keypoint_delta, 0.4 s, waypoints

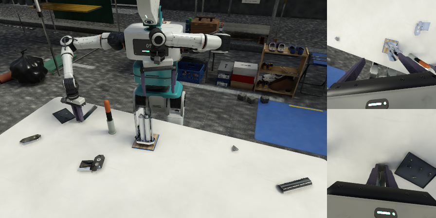R -557 873 1136, 0 100 -1, -91 0 41, 23. L -34 547 922, -1 100 1, -99 -1 -15, 126. Base. Camera 887, -1 58 82, 100 2 0

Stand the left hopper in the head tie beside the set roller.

R512500545499499500501499503 L500500500 B500500500
